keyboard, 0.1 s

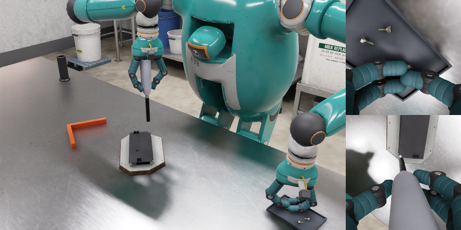R -80 417 978, -5 100 -2, -97 -6 -23, 18, tips 0 -17 143, 12 19 145, -12 16 145. L 273 606 657, -1 100 9, -99 -2 12, 0, tips 0 6 128, 12 -4 129, -12 -4 130. Base. Camera 608, 0 47 88, 100 1 0

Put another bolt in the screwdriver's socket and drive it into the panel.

R> x15 L> r3
